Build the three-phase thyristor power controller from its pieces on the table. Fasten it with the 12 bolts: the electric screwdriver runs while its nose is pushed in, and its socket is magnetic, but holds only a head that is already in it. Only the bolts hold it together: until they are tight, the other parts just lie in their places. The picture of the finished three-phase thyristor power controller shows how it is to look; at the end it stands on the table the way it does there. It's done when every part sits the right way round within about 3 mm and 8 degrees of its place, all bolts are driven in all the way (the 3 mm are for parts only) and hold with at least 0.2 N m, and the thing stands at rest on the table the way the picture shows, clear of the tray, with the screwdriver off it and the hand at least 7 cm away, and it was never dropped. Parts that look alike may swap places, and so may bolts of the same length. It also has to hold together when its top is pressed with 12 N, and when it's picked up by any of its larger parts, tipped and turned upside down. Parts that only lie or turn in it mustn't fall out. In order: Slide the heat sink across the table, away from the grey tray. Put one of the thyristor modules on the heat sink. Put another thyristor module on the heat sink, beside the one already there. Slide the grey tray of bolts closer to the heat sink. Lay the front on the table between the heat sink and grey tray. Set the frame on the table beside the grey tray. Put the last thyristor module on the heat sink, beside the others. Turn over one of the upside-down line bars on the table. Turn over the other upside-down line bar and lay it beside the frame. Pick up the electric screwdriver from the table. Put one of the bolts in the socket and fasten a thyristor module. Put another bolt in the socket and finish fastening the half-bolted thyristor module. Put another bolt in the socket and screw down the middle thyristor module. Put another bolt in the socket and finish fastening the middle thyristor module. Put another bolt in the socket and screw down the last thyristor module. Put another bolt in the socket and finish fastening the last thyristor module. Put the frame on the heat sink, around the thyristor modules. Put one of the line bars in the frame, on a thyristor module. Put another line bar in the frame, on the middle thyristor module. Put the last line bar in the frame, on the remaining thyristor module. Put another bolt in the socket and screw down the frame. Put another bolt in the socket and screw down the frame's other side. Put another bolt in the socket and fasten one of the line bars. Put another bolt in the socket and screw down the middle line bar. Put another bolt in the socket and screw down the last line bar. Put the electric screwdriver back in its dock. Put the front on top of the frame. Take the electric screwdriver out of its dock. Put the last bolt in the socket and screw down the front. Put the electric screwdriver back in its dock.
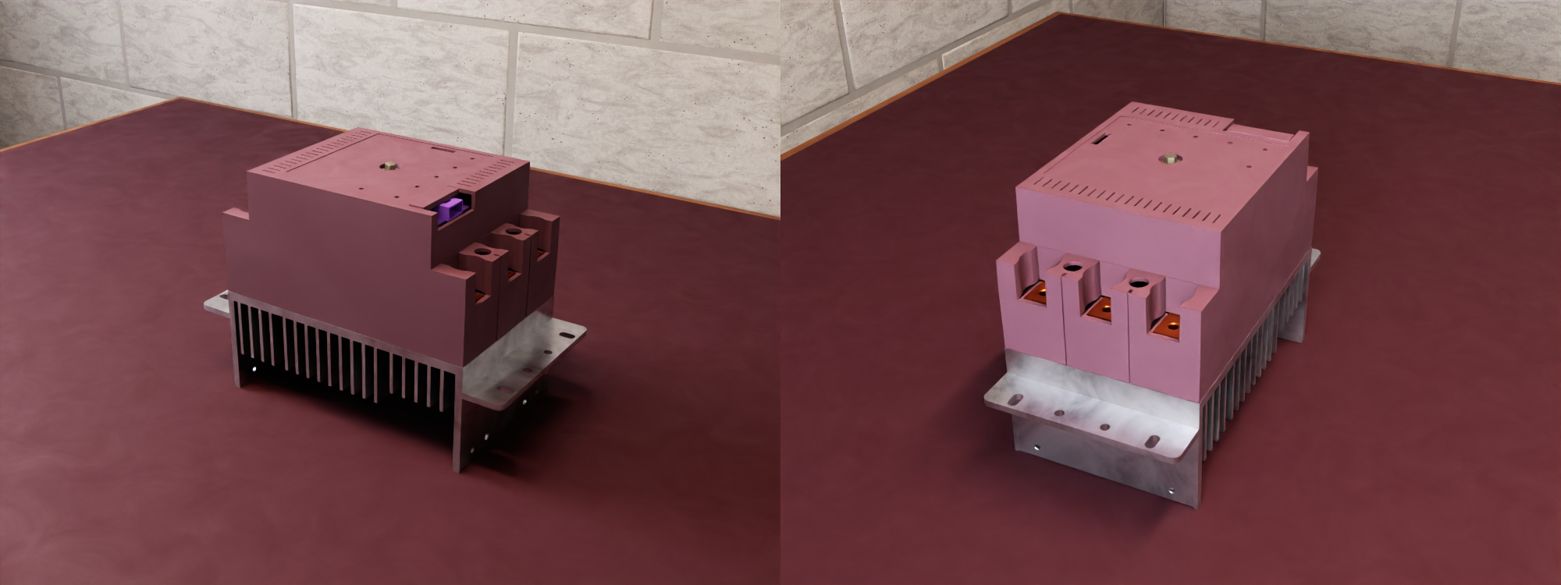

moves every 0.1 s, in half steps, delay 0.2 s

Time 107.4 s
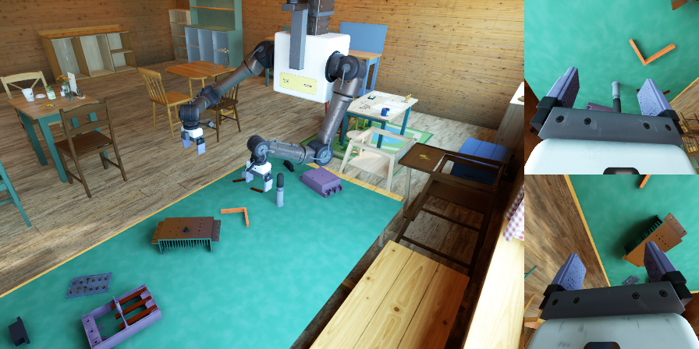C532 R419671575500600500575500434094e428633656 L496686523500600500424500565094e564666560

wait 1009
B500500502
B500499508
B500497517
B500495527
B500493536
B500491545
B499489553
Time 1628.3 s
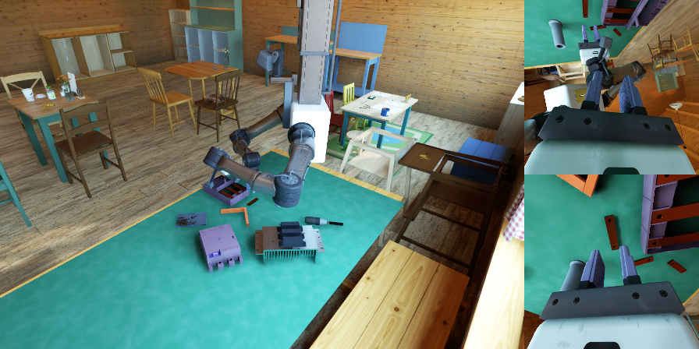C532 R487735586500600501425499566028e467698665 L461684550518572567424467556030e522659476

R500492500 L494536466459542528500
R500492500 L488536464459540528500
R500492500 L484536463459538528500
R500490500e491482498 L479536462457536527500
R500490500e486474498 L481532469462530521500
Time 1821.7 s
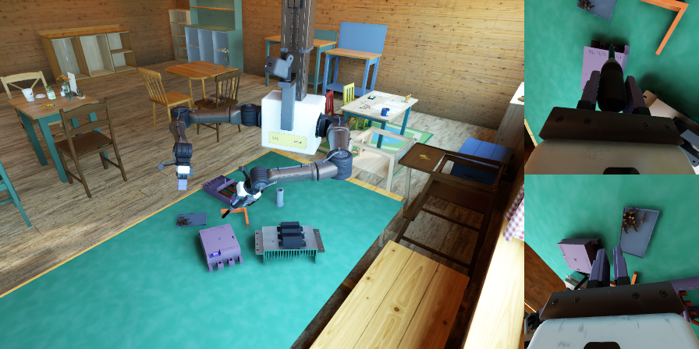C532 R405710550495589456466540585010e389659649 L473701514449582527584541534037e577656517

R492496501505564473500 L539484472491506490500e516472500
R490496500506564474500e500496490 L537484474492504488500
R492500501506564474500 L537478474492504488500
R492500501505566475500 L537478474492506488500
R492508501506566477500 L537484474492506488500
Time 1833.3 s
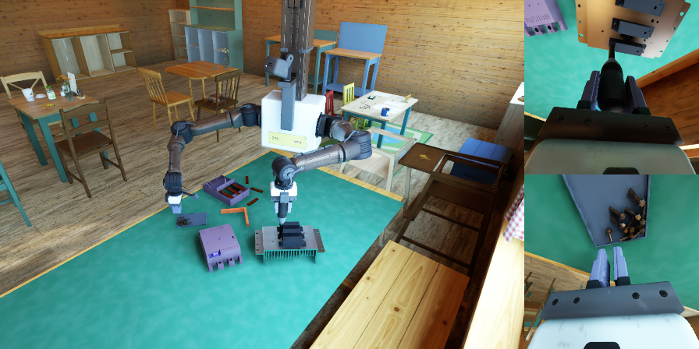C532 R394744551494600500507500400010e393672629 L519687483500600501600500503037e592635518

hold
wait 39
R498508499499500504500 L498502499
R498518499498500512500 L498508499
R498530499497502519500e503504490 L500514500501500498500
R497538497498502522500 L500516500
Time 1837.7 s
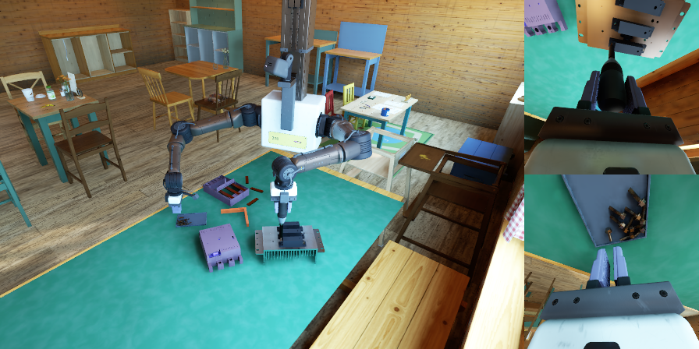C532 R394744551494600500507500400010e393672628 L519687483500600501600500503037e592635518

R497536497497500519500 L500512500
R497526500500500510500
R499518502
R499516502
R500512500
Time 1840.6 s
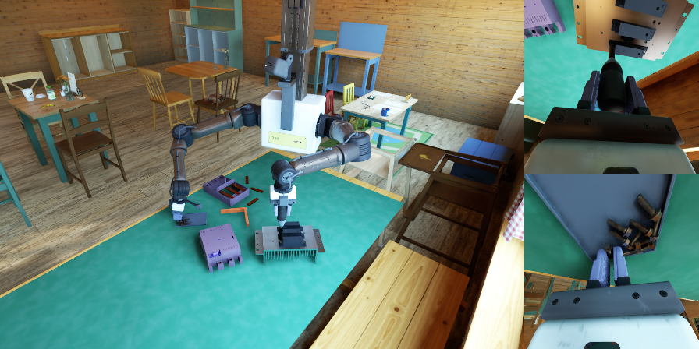C532 R393755551478598498506500400010e394676626 L519691483501600501600499503037e592637518

L500504500500500500500
L500504500
L500508500
L502512501
hold
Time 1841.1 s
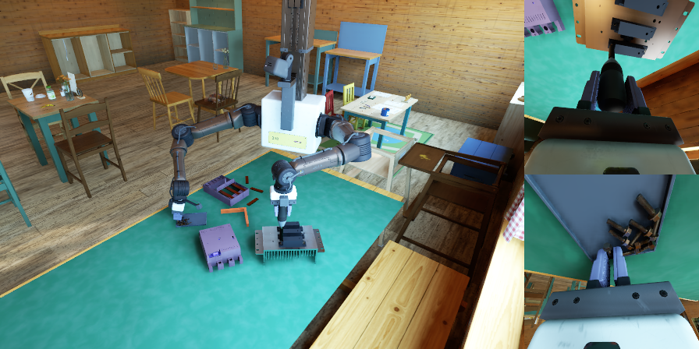C532 R393755551478598498506500400010e394676626 L519691483501600500600499503037e592637518

hold
hold
hold
hold
hold
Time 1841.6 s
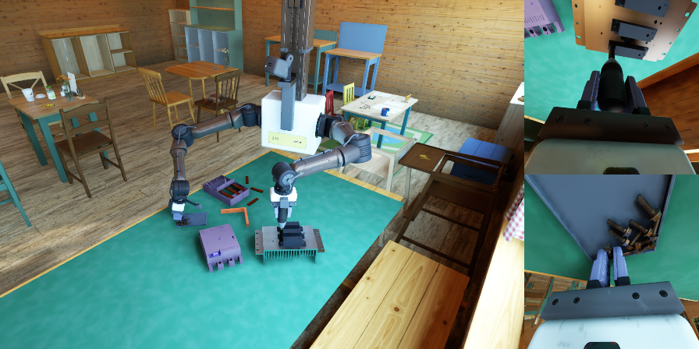C532 R393755551478598498506500400010e394676626 L519693483500600501600500503037e593638518

R501504498500500500490 L501498498
L501504498
L501512498
L501514498
L500512500
L500512500
hold
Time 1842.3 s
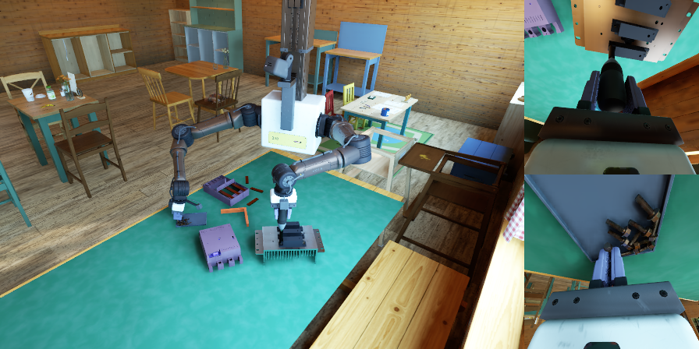C532 R393755551479598498506500400005e394676625 L519695483500600501600500503037e593639517

hold
L500508500
hold
L502510501
hold
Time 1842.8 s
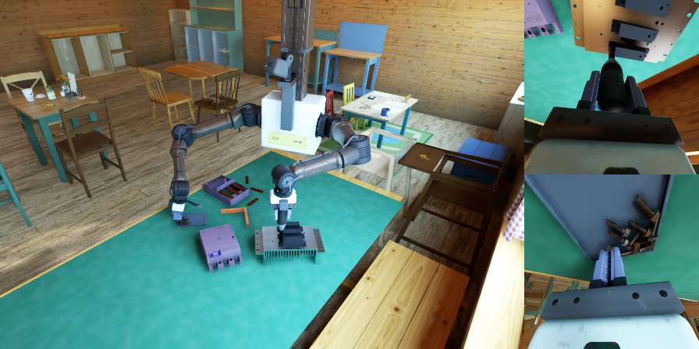C532 R393755551479598498506500400004e394676625 L519695483501600501600499503037e592640517

R502502501
R500490503
R500472503
R500446500 L502510501
R498430499
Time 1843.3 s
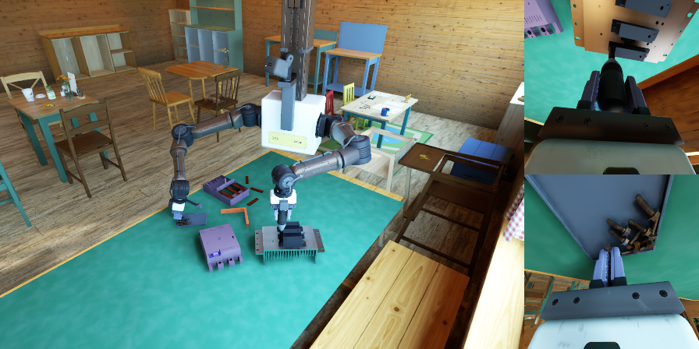C532 R393753551478598498506500400004e394676626 L519696483500600501600500503037e592640517

R497446500
L502510501
R502500501
L502510501
hold
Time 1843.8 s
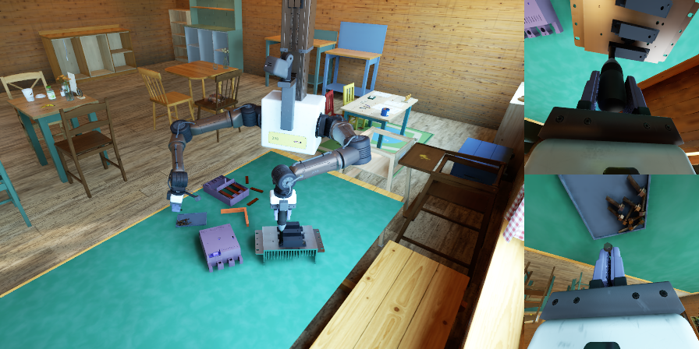C532 R393742551479598498506500400004e393671628 L519696483500600501600500503037e592640517

hold
L500510500
hold
L500510500
hold
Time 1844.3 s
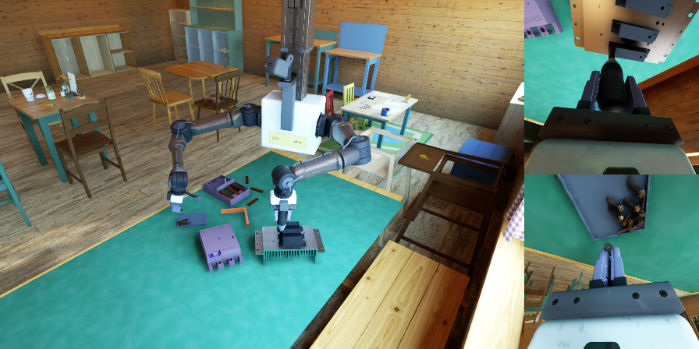C532 R393742551478598498506500400004e393671628 L519696483500600501600500503037e592640517

L499510502
hold
L500510500
L500510500
hold
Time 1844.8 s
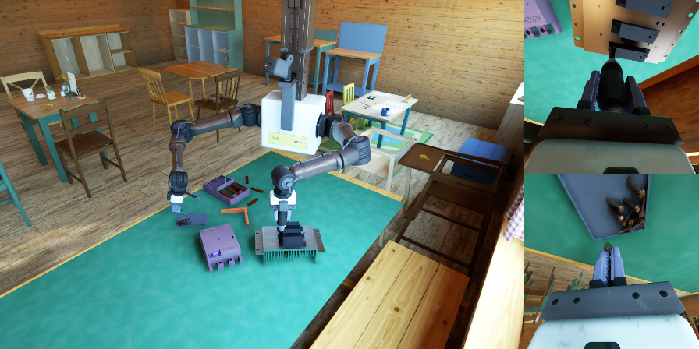C532 R393742551478598498506500400004e393671628 L519697483501600501600499503037e592640517

hold
L502510501
hold
hold
hold
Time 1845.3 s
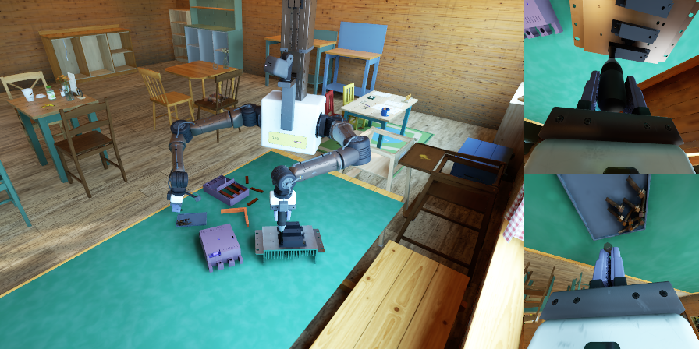C532 R393742551478598498506500400004e393671628 L519697483501600501600499503037e592640517

hold
hold
hold
hold
L499510502
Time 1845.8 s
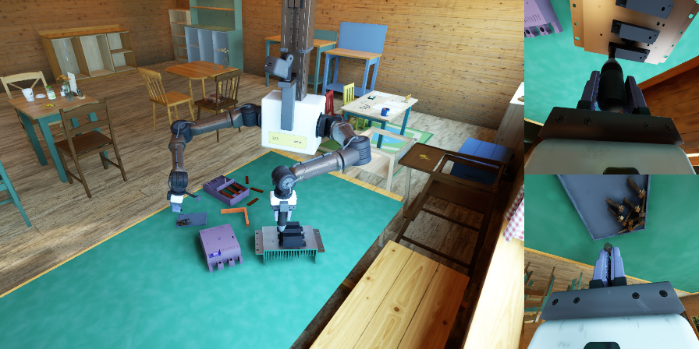C532 R393742551478598498506500400004e393671628 L519697483500600501600500504037e592640517

hold
hold
hold
hold
L502508501
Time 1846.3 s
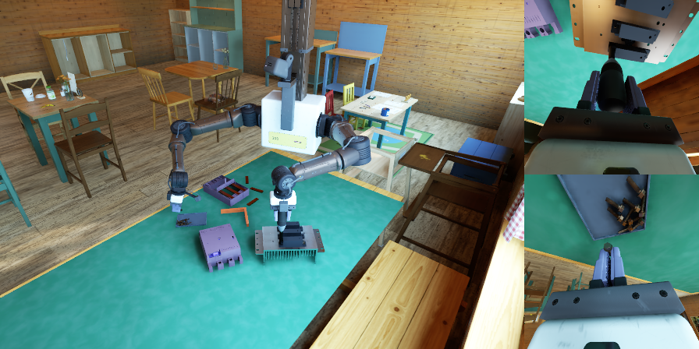C532 R393742551478598498506500400004e393671628 L519697483501600501600499503037e592640517

hold
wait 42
R502500501500502497500 L500496503
R504500501501504496500 L500478503
R507502501501508493500 L500450503
R511502499501510493500 L496422505502498501500e500460510
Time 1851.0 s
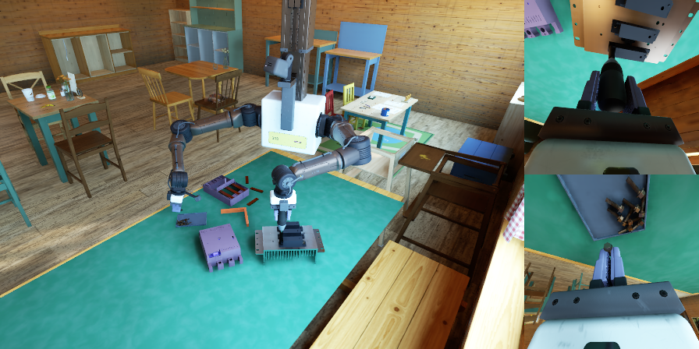C532 R393742551479598498505500400004e393671628 L519696483500600501600500503037e592640517

R513502497501510493500e499496494 L472444518507486511500
R513502497502508491500 L444490536512472520500
R510502500500508490500 L427528554517462527500e489524494
R510504500500510490500 L422540560520458529500
R511504499502510491500 L422542557523458529500
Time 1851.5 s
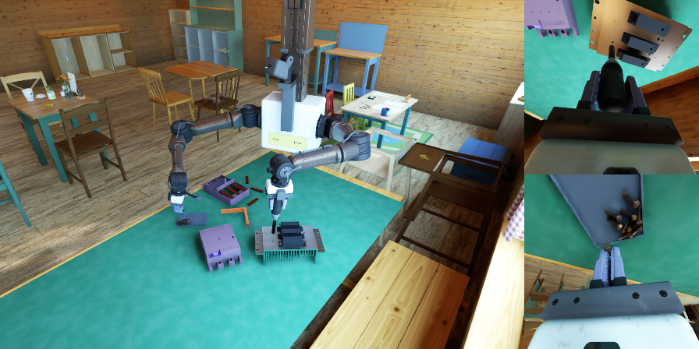C532 R396743551486599501498500400004e393671627 L514686487493600504599506514037e592636518

R511504499502510491500 L417544556525458529500e482542493
R508502499502510491500 L416544555527460527500
R508502499502510491500 L416544558530460527500
R511502499502510491500 L419546557534462525500e476554498
R511500499502510491500e501508498 L422542557536462525500
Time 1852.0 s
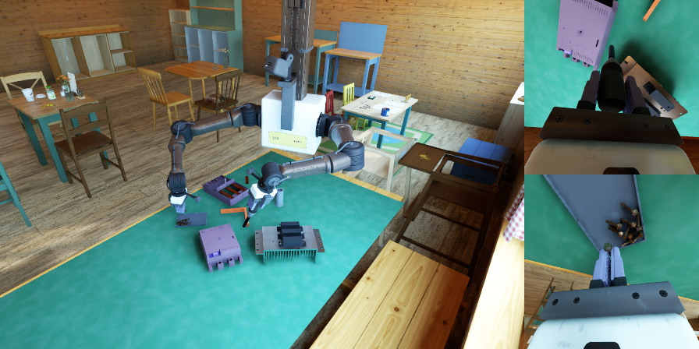C532 R399744551495600503488503401004e393671626 L490699504462591517580523555037e587646516

R511500496502510491500 L420542556538464523500e469556503
R511504499502510491500 L422544557538466523500
R511498499502510491500 L422536557541468523500
R510502498505508491500 L423540558543470523500e463568513
R510504498505508491500 L421540554545472521500
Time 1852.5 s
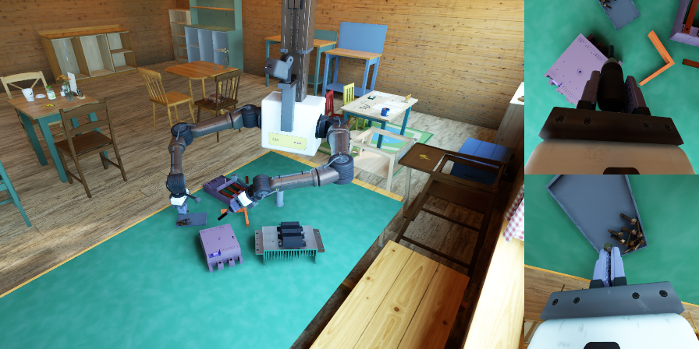C532 R402744551503600505479506402004e394674626 L469710518436572528552514584037e579661517

R511502499502510491500 L421540551544474519500
R510502500504510493500 L429540545535482514500
R510500500504510493500 L438534537522490511500
R508502496504508493500 L452526523511494506500e459534521
R505502497502506494500 L466518513
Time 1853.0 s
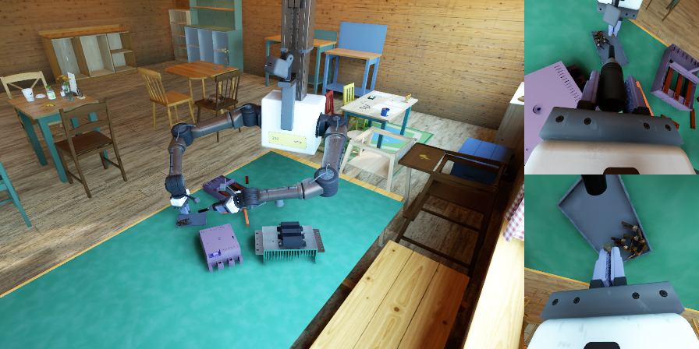C532 R405744551511599508472511405004e394674624 L450720532421550535533488593037e568681522

R504500498 L482508506
L493504502
hold
R500498500
hold
